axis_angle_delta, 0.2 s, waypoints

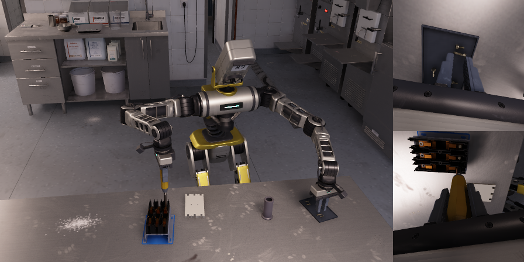R 440 -405 992, -1 0 -100, -100 -2 1, 30. L 594 238 801, 0 0 -100, 5 -100 0, 18. Base. Camera 1615 -610 1864, -84 24 -49, 28 96 0

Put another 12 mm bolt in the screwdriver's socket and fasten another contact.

right position: 0.0 0.0 -0.4; rotation: -0.01 -0.97 -0.23 0.8; gripper: 0.0
left position: -0.1 0.0 0.0
base: 0.0 0.0 0.0
